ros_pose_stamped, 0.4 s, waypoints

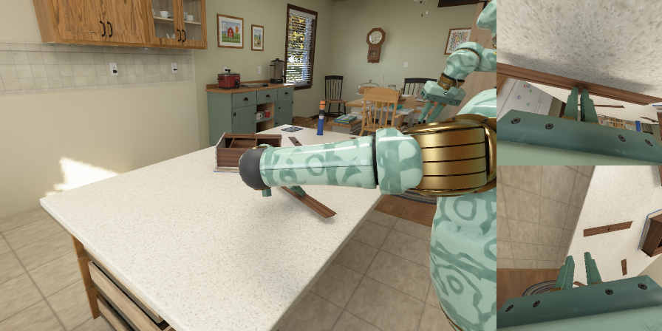R 514 -267 1057, 38 0 -93, 46 87 19, 20. L 606 158 808, 8 -70 -71, 99 11 0, 7. Base. Camera -166 646 1240, 88 -33 -35, -35 -94 0
right_pose: {position: {x: 0.5138, y: -0.2666, z: 1.0570}, orientation: {x: 0.255, y: 0.948, z: 0.050, w: 0.186}}
right_gripper: {position: 0.0202}
left_pose: {position: {x: 0.6056, y: 0.1582, z: 0.8075}, orientation: {x: 0.618, y: 0.687, z: -0.256, w: 0.285}}
left_gripper: {position: 0.0066}
base: {forward: 0.0000, left: 0.0000, turn_left: 0.000}

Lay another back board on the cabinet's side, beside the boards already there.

right_pose: {position: {x: 0.5136, y: -0.2663, z: 1.0572}, orientation: {x: 0.255, y: 0.948, z: 0.050, w: 0.187}}
left_pose: {position: {x: 0.6146, y: 0.2989, z: 0.8655}, orientation: {x: 0.467, y: 0.798, z: -0.191, w: 0.330}}
left_gripper: {position: 0.0000}
base: {forward: 0.0000, left: -0.0003, turn_left: 0.000}
